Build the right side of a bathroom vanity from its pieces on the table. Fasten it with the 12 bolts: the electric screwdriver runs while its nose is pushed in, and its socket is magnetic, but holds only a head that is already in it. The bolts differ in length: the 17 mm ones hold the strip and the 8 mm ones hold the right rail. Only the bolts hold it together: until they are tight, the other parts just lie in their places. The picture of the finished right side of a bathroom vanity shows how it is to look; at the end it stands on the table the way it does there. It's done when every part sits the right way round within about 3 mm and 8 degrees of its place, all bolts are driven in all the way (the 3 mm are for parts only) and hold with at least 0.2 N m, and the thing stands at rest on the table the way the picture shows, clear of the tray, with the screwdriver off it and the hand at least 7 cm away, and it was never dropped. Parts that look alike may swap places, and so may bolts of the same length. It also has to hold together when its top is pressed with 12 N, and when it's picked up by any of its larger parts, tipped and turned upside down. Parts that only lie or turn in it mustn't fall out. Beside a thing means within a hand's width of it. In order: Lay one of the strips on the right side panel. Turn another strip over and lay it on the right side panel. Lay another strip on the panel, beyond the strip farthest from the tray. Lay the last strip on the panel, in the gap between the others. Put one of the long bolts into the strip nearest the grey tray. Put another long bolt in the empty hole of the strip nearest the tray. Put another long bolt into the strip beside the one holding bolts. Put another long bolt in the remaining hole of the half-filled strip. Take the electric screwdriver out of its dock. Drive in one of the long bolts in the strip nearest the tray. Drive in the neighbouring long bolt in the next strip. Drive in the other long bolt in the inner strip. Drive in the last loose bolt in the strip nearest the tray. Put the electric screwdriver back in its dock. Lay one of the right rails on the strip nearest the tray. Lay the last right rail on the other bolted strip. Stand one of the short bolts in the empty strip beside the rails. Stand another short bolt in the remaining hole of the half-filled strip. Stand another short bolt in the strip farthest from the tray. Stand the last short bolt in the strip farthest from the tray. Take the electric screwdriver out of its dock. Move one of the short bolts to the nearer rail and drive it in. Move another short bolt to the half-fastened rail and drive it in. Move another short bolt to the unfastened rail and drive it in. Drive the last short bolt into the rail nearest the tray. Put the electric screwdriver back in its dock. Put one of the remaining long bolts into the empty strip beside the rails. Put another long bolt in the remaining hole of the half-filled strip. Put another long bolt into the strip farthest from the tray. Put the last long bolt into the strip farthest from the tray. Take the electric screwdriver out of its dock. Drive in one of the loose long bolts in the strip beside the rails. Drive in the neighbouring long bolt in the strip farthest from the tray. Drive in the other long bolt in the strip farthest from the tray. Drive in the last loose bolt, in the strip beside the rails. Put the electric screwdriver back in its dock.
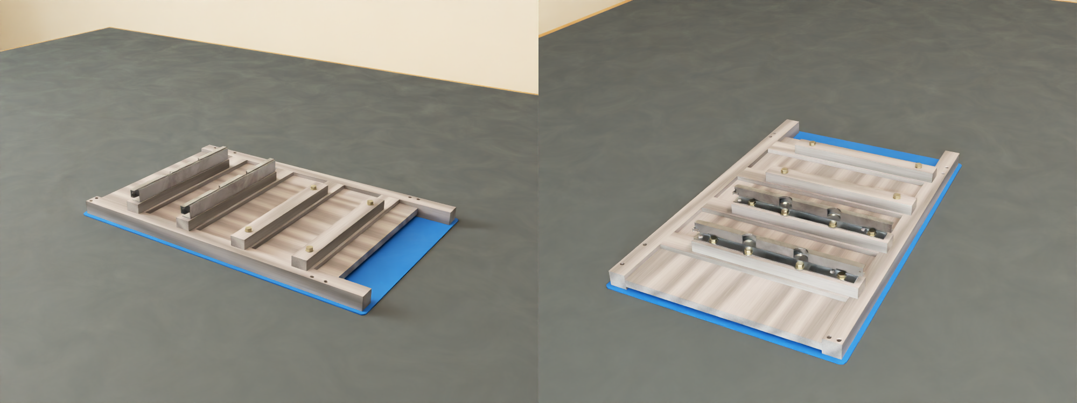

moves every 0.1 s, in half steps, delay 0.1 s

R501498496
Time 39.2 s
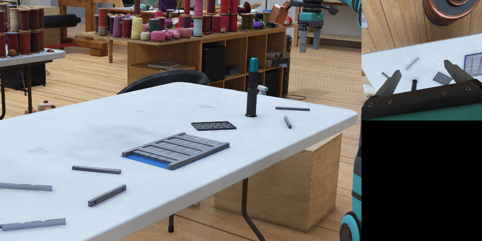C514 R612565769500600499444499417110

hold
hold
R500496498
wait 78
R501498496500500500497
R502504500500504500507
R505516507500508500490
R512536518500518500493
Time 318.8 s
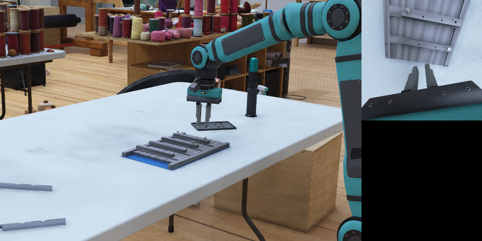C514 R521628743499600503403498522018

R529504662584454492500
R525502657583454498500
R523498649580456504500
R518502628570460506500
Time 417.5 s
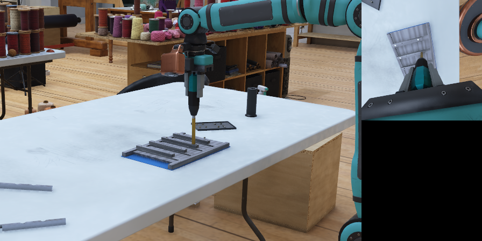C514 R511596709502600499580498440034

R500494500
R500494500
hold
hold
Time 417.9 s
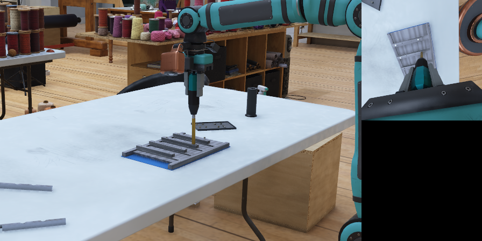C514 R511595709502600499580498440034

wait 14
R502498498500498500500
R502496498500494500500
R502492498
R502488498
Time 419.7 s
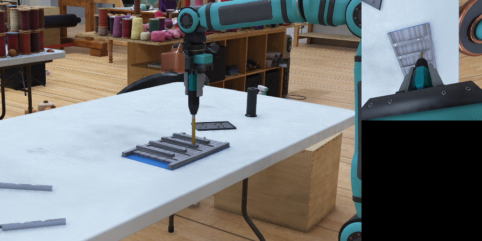C514 R511595709502600499581497441034

R500484498
R500480498
hold
R502490498
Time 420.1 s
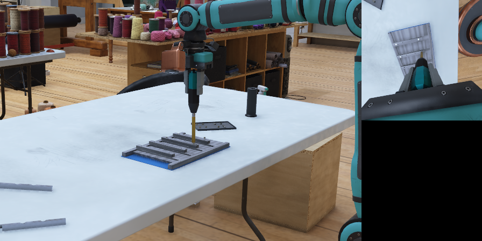C514 R511593709502600499581497442034

hold
R502494498
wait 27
R502490500
R504478501
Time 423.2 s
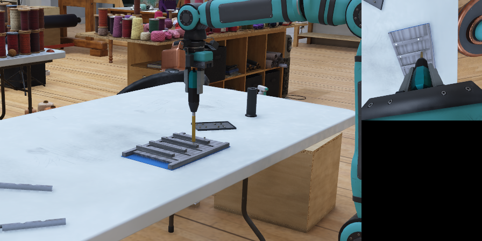C514 R511593709502600499581497442034

R513472510
R526474528500502500500
R538484542500504500500
R543490549
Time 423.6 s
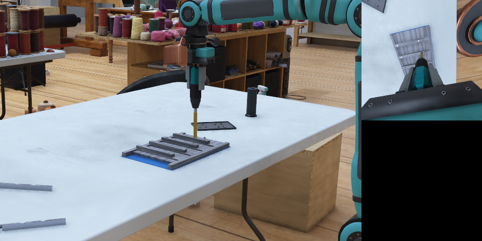C514 R513590711502600499581497442034

R540494544500504500500
R531494535
R521496521
R512496512500502500500
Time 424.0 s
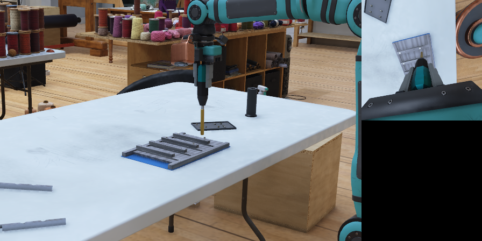C514 R519589718502600498580497440034

hold
hold
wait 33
R502496500
R503498505
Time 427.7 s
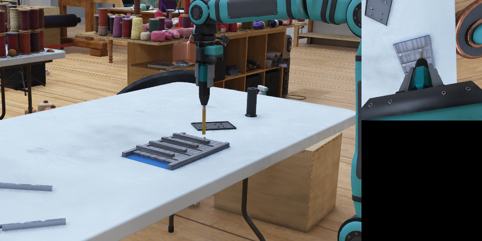C514 R520589719502600498579497439034

R504502511
R506504515
R506506515
R504506511
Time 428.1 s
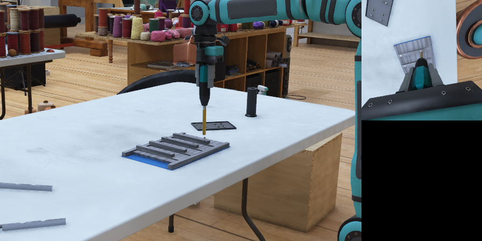C514 R520590721502600498579497439034

R503506505
hold
hold
R502496500
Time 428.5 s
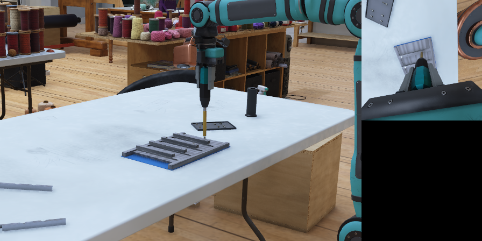C514 R520592722502600498579497439034

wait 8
R500496498
R500500498
R500502498
R502504498
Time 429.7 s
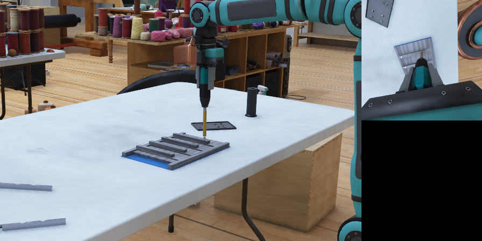C514 R520592722502600498579497439034

R502502498
R502502498
hold
R500500498
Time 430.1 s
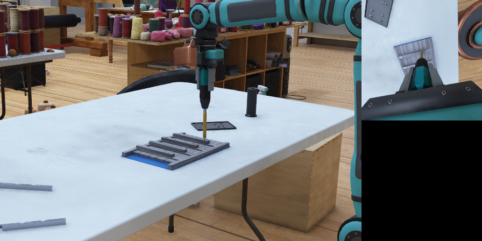C514 R521593722502600498579497439034

hold
R500500498
hold
R502500498
R502502498
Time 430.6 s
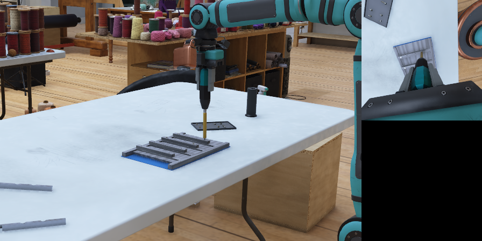C514 R521593722502600498579497439034

hold
hold
R502502498
hold
hold
R500502498
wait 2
